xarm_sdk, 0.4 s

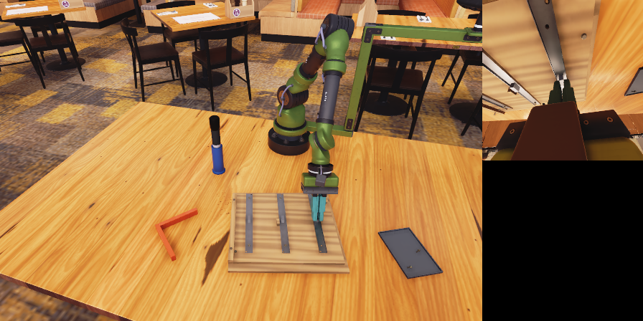R 402 162 43, 39 11 -92, -28 96 -1, 7. Camera 1059 164 720, -75 -26 -60, -31 95 -2
arm.set_servo_cartesian([402.1, 162.0, 43.4, -179.5, 23.8, -163.2])
arm.set_gripper_position(61)

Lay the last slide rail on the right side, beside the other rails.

arm.set_servo_cartesian([402.1, 162.0, 41.4, -179.5, 23.8, -163.2])
arm.set_gripper_position(1)
